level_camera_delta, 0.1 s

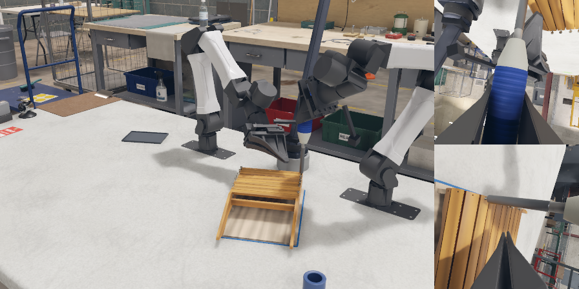R 176 511 1127, 19 51 -84, 27 -85 -46, 3. L 219 396 1118, -56 49 67, -77 -2 -63, 37. Camera 618, -1 38 92, 100 2 0

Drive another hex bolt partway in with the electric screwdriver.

R500500500500500500500 L500500501500501500490
